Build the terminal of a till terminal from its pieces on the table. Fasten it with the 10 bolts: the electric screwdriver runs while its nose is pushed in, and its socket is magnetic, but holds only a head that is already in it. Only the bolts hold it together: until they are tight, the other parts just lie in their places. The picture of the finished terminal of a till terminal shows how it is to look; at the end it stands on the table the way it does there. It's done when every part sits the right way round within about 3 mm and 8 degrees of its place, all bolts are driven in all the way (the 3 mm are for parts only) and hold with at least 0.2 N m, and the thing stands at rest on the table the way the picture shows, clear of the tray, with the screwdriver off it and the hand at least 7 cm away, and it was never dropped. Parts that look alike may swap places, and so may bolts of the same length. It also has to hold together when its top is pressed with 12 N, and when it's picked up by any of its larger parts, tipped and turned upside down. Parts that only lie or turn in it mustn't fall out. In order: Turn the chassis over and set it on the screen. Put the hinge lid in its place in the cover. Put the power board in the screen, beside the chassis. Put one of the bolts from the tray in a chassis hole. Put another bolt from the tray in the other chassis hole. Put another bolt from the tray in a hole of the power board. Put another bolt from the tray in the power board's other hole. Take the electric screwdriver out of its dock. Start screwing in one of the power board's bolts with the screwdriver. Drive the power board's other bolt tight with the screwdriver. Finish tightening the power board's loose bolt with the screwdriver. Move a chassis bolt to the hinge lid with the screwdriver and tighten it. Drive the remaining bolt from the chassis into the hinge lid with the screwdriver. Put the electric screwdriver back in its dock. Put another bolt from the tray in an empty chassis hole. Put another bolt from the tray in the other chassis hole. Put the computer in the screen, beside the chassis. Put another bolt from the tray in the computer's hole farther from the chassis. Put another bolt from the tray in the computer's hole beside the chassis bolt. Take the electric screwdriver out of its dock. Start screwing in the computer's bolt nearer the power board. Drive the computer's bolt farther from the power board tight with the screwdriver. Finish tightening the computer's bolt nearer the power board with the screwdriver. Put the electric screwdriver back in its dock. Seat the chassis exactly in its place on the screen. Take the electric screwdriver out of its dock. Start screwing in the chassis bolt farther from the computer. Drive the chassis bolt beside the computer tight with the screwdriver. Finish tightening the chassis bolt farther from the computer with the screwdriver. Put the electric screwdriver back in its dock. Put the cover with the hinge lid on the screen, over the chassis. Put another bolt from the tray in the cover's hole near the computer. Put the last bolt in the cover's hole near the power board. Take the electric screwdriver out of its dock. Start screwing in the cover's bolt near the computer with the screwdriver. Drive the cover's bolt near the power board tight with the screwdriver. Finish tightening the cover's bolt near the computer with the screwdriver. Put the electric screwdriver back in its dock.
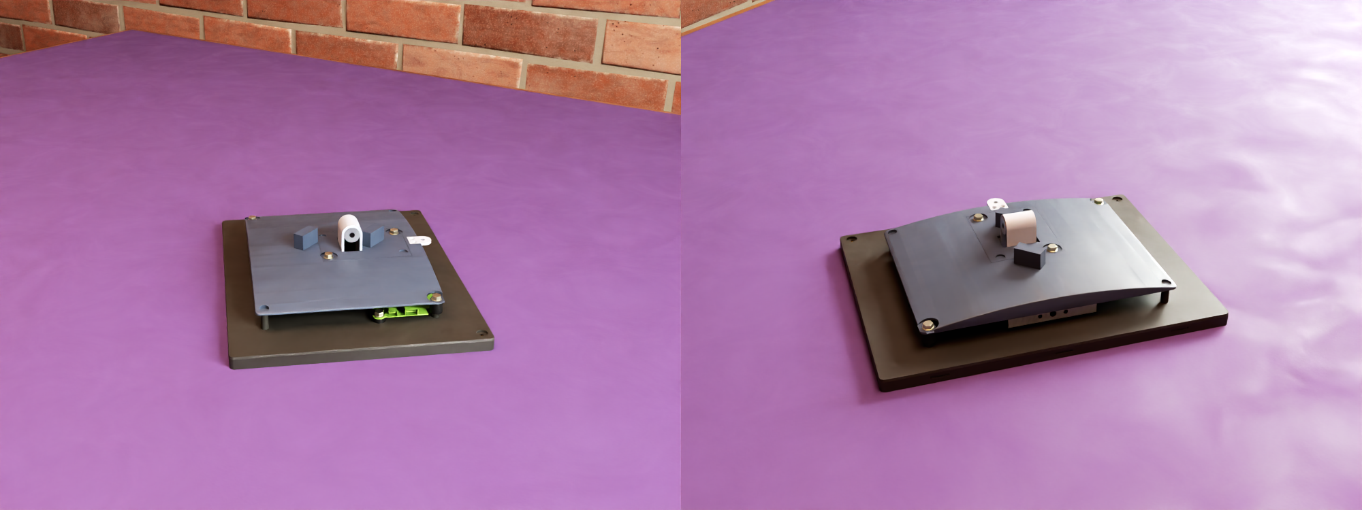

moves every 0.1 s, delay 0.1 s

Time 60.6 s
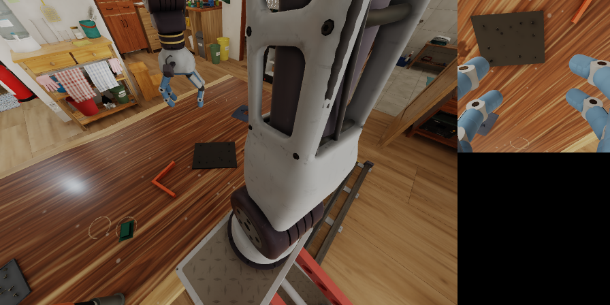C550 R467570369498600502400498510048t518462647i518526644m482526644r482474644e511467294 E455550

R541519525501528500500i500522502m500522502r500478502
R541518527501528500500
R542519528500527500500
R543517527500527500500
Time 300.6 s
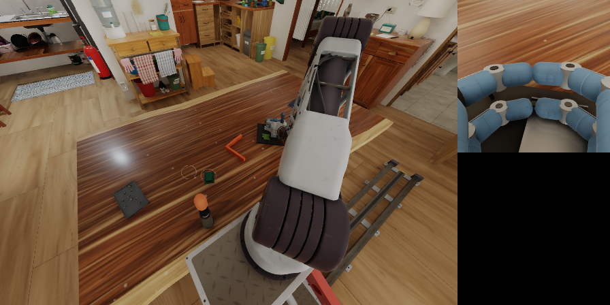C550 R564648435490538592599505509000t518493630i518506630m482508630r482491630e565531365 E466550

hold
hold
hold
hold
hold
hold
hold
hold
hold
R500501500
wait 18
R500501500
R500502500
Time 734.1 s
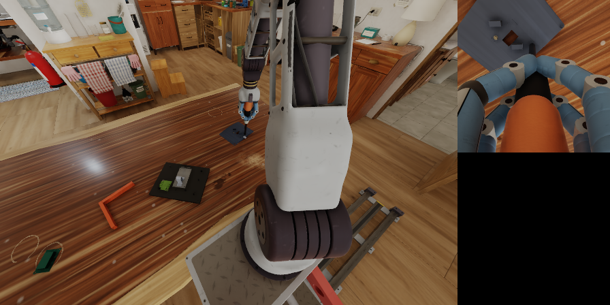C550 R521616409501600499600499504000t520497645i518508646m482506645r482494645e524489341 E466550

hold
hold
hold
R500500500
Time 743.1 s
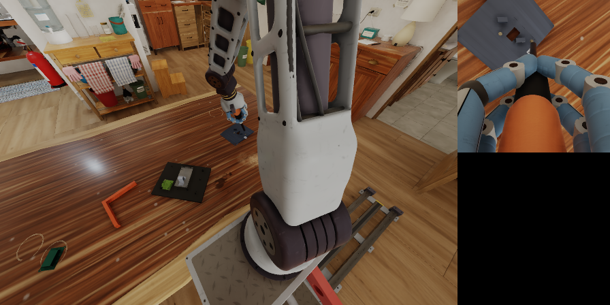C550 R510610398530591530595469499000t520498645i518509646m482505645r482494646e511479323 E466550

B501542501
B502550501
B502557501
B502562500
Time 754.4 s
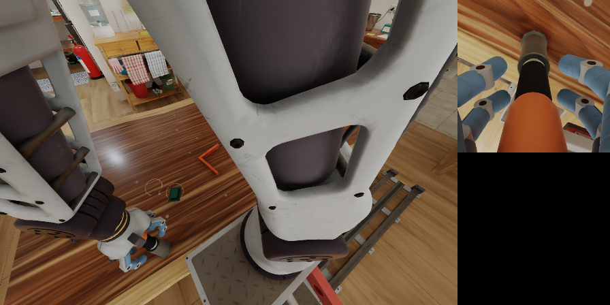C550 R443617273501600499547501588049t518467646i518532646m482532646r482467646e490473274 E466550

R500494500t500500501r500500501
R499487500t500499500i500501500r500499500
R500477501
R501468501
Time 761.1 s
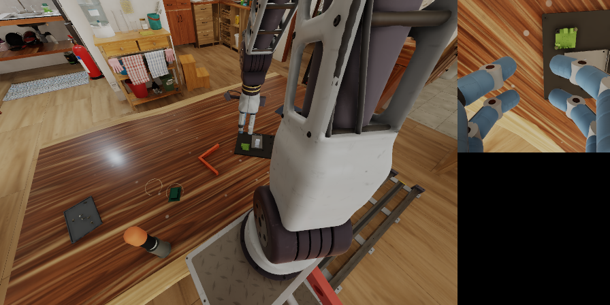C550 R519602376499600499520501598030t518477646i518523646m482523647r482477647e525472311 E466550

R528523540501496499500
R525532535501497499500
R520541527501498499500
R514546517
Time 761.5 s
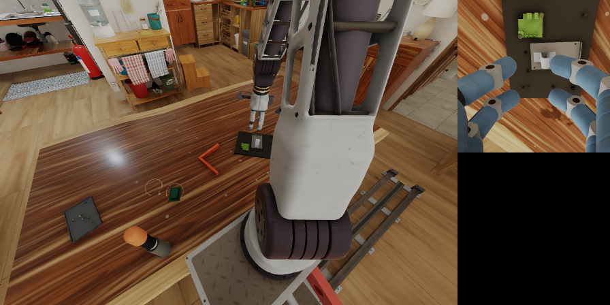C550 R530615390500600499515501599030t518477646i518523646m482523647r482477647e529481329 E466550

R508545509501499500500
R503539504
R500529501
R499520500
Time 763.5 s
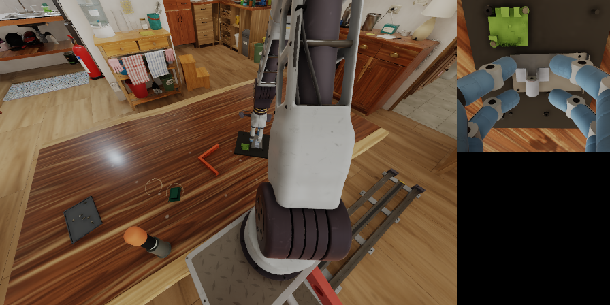C550 R532636392500600500514500599030t518477646i518523646m482523647r482477647e530492344 E466550

R500508499
R500505499
hold
R500501500
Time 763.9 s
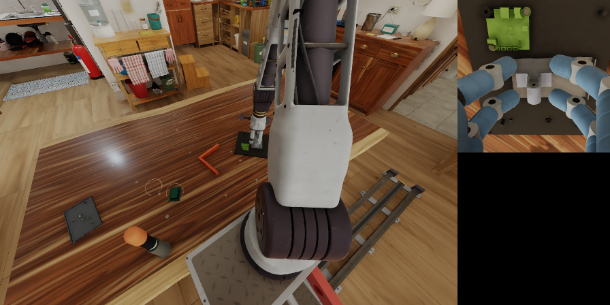C550 R532639392500600500514500599030t518477646i518523646m482523647r482477647e530494346 E466550

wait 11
R499500500
hold
hold
hold
hold
hold
R499500499
R499502500
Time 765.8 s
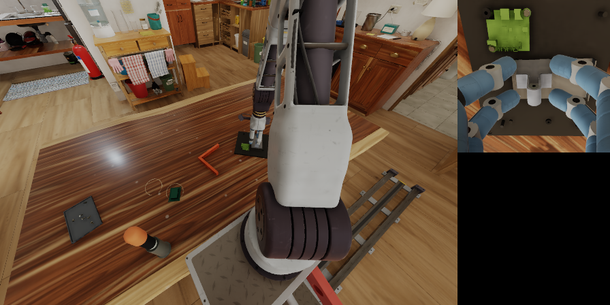C550 R531639392500600500514500599030t518477646i518523646m482523647r482477647e530494346 E466550

R499504500
R500505500
R500504500e499505499
R500502500
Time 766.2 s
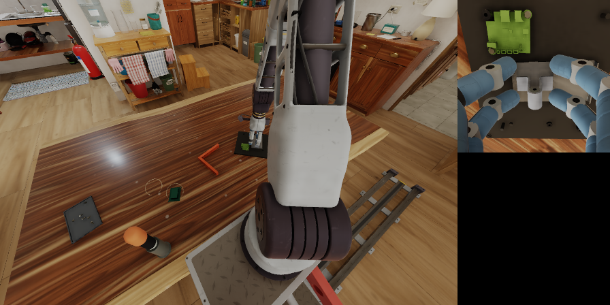C550 R531640392500600500514500599030t518477646i518523646m482523647r482477647e530495347 E466550

hold
hold
hold
hold
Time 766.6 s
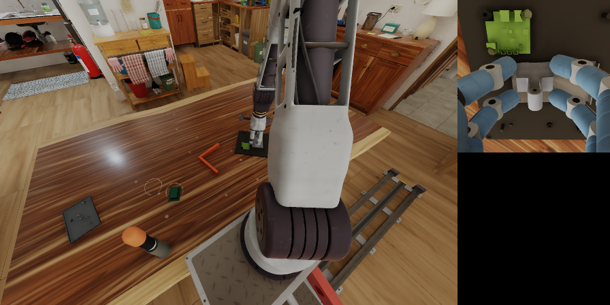C550 R531639391500600500514500599030t518477646i518523646m482523647r482477647e530493346 E466550

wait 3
Rt500503500i500497500m500497500r500503500
Rt500505500i500495500m500495500r500505500
Rm500495500
Rt500505500i500495500m500495500r500505500
Rt500504500i500495500m500495500r500505500
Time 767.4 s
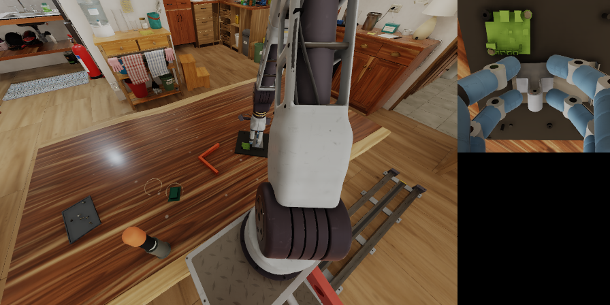C550 R531639391500600500514500599021t518482646i518519646m482518647r482482647e530493346 E466550

Rt500504500i500495500m500495500r500505500
Rt500504500i500495500m500495500r500505500
Rt500504500i500495500m500497500r500505500
Rt500504500i500495500m500500499r500501500
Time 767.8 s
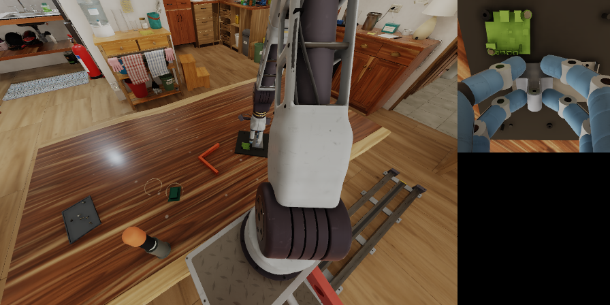C550 R531639391500600500514500599010t518487646i518513647m482514647r482486647e530493346 E466550

Rt500504500i500495500m500500499r500500499
Rt500504500i500495500r500500499
Rt500504500i500495500
Rt500504500i500496500
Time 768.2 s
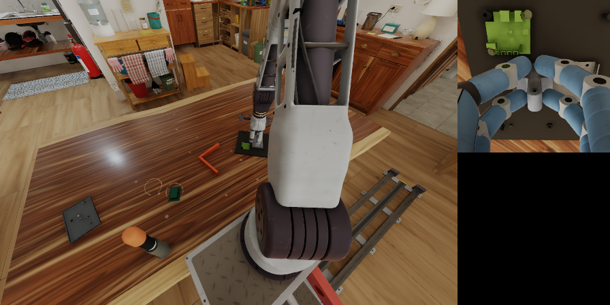C550 R531639391500600500514500599001t518491646i518508647m482515647r482486647e530493346 E466550

Rt500502499i500496498m500495499r500504499
Rt500505497i500491495m500490496r500510496
Rt500509495i500485492m500484494r500516494
Rt500510495i500485492m500484493r500517493
Rm500484493r500516493
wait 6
R500498500
hold
hold
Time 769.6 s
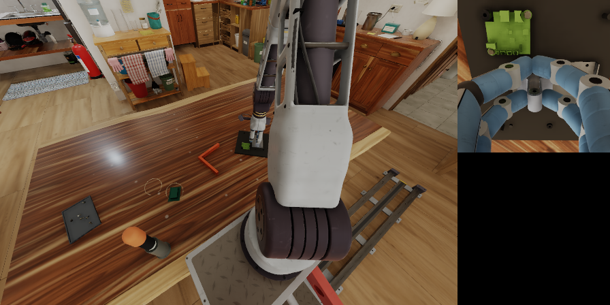C550 R531638391500600500514500599000t518494646i518505646m482513646r482488646e530493346 E466550

hold
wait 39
R499499500501501499500
R499499500502503499500
hold
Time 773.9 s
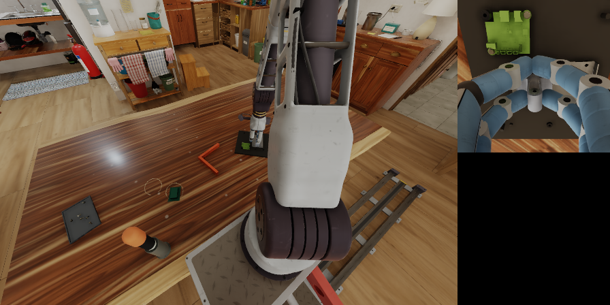C550 R531638391501600501516499599000t518494646i518505646m482513646r482488646e530493345 E466550

hold
R500500500500501500500
hold
hold
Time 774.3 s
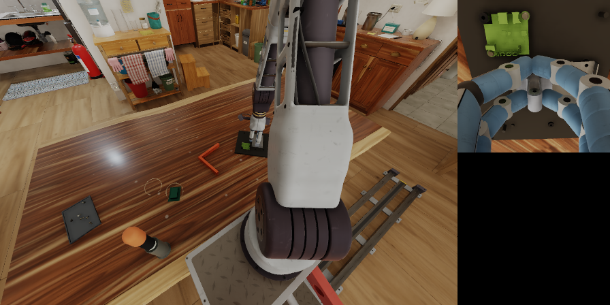C550 R531638391500600502518498598000t518494646i518505646m482513646r482488646e530493345 E466550

hold
R500499501
hold
R500500500
hold
hold
R500500500
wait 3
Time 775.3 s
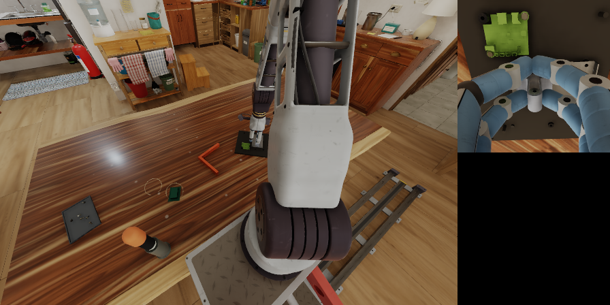C550 R531638391500600502518498598000t518494646i518505646m482513646r482488646e530493345 E466550

hold
hold
hold
hold
hold
hold
hold
hold
hold
hold
hold
hold
hold
hold
hold
hold
hold
hold
hold
hold
hold
hold
R500500500
R500501500
R500502500
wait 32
Rt500508496i500487493m500485494r500514494
Rt500502498i500495496m500491496r500508496
Rt500492500i500508500m500501499r500498499
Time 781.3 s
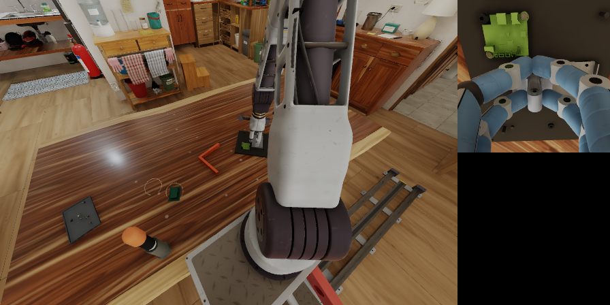C550 R531639391501600502518498598000t518494646i518505646m482513646r482488646e530493346 E466550

Rt500487501i500515501m500506500r500493500
Rm500507501r500492501
Rm500506501
Rm500503501r500497501
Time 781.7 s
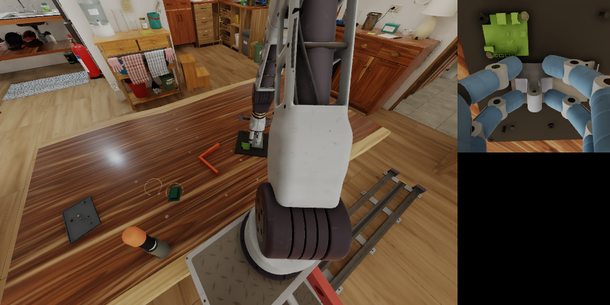C550 R531639391501600502518498598022t518481647i518518646m482520647r482480646e530493346 E466550

hold
Rm500499500
Rr500501500
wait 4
R500499500
R500497500
R500495500
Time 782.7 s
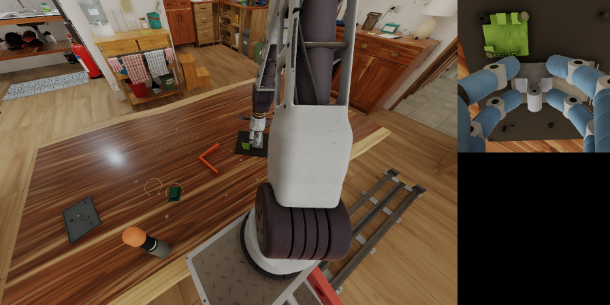C550 R531638391501600502518498598023t518480647i518520646m482520647r482480647e530493345 E466550

R500493500e501493499
R501490500
R501489500e501490499
R500491500
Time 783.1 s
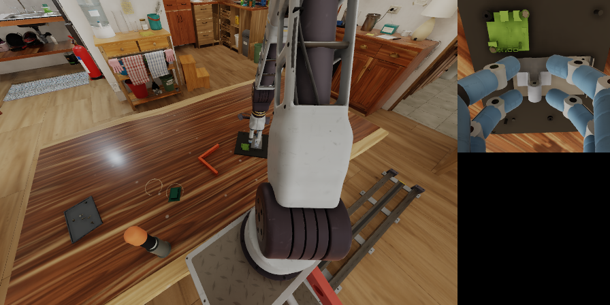C550 R531638392501600502518498598023t518480647i518520646m482520647r482480647e529493345 E466550

R500490499e501490499
R499493501
R500493501
hold
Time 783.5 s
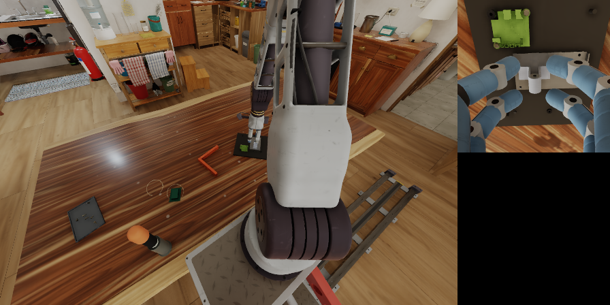C550 R530638394501600502518498598023t518480647i518520646m482520647r482480647e529493346 E466550

hold
R500499500
hold
hold
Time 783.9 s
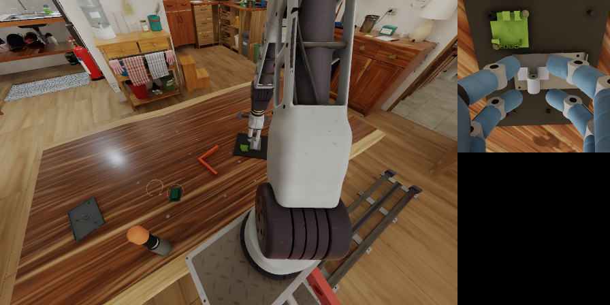C550 R530637394501600502518498598023t518480647i518520646m482520647r482480647e529493345 E466550

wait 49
Rt500499500i500501500m500501500r500499500
Rt500489503i500511503m500511503r500489503
Rt500474505i500529505m500529505r500471505
Rt500458502i500543502m500544501r500456501
Rt500456497i500543497m500543497r500457497
Rt500472495m500528495
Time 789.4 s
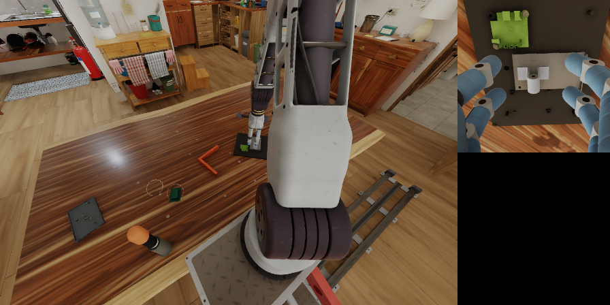C550 R530637393501600502518498598091t518446651i518553651m482554651r482447651e529493345 E466550

Rt500487496
hold
hold
hold
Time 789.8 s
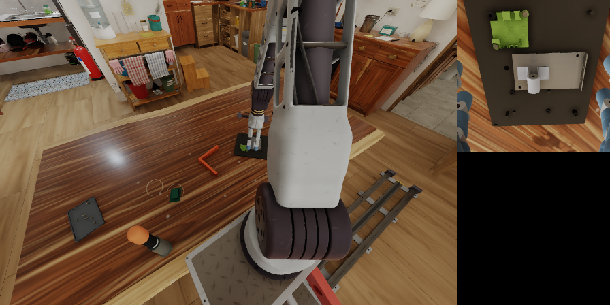C550 R530637393501600502518498598126t518426647i518573647m482573647r482427647e529493345 E466550

hold
Rt500501500
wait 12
R498500499t500503500i500498499m500498499r500502499
R492500497t500507500i500494499m500494499r500506499
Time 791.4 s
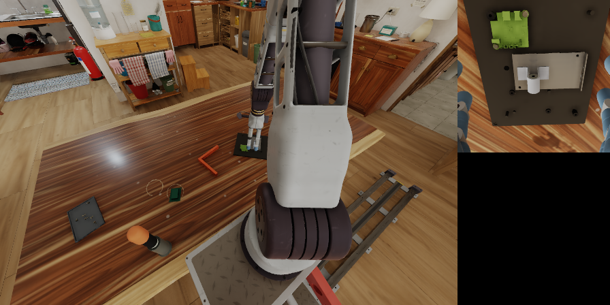C550 R530637393501600502518498598126t518427646i518573647m482573647r482427647e529493345 E466550

R482499494t500509500i500491500m500491500r500509500
R470500491500501499500t500510500i500490500m500490500r500510500
R460501488t500509500i500490500m500490500r500510500
R452504487501502500500t500507500i500489500m500489500r500510500
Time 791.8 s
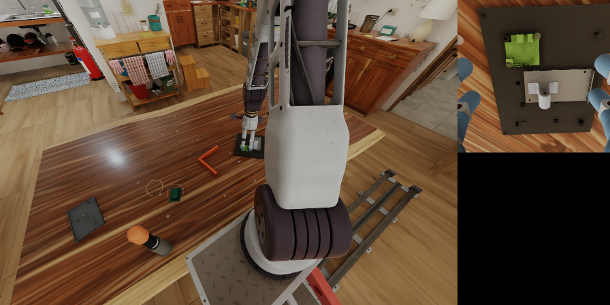C550 R518637390502600502519498598106t518440647i518561647m482561647r482439647e521492344 E466550

R448503487502503500500t500505500i500489500m500489500r500511500
R446502486501503500500t500505500i500489500m500489500r500511500
R445501485501502500500t500506500i500489499m500489499r500511499
R446502483501502501500t500507500i500489494m500489494r500511495
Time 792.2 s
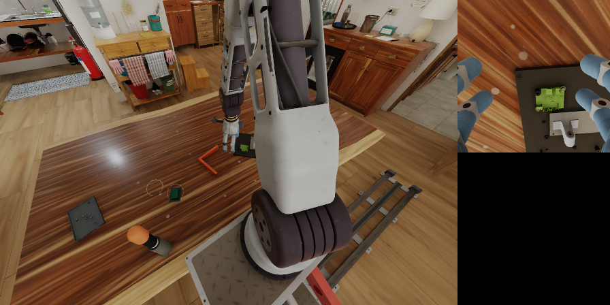C550 R496638384502600504522496597085t518447647i518548646m482548646r482452647e507491341 E466550

R446502482501503501500t500508500i500489490m500489490r500511490
R446501484502503501500t500508498i500489487m500489487r500511487
R445501485502503501500t500509494i500490489m500490489r500510488
R445499484501503501500t500509491i500490494m500490494r500510493
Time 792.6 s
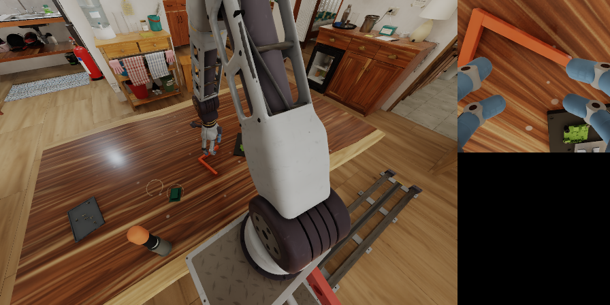C550 R473639378502600506527493596059t518457644i518532633m482532633r482467634e493492336 E466550

R446498483501503501500t500509488i500490497m500490497r500510497
R447498481502502501500t500509489i500490499m500490499r500510499
R448501479502502502500t500509493i500489500m500489500r500511500
R449502477501503502500t500508497i500489500m500489500r500511500
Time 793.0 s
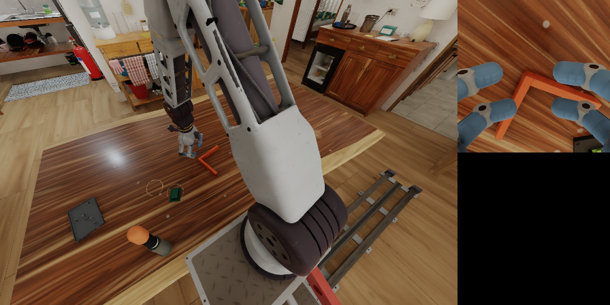C550 R451638370501600509530491595035t518470631i518521631m482521631r482479631e481494329 E466550

R451503475501503502500t500507499i500495500m500495500r500505500
R452502471501503502500t500506500i500495500m500495500r500505500
R454502467501503502500t500506500i500497500m500497500r500504500
R457501464501503503500t500508500i500497500m500497500r500503500
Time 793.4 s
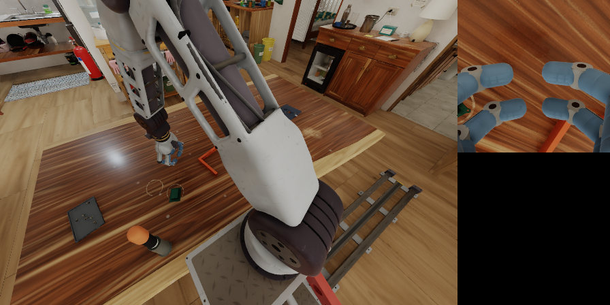C550 R430639358499599511535490593020t518478631i518514631m482514631r482486631e469496321 E466550

R460501462501502503500
R462501460501502503500t500506500
R462503460501503503500t500505500
R461503462501503503500t501500500i500499500m500499500r500501500
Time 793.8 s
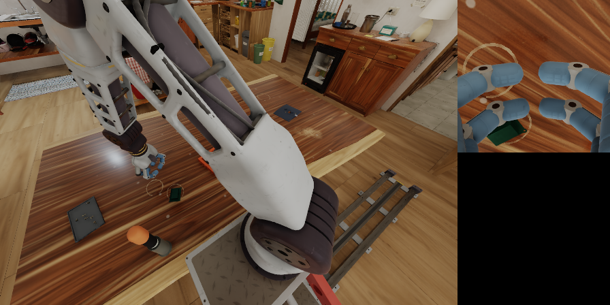C550 R416640344497599512538490592011t518485631i518512631m482512631r482488631e463497313 E466550

R460502463500503503500t500502498i500494497m500494497r500506497
R459501464500503503500t500505497i500490495m500490495r500510495
R458500464500503503500t500502500i500501500m500501500r500499500
R458501464500502503500
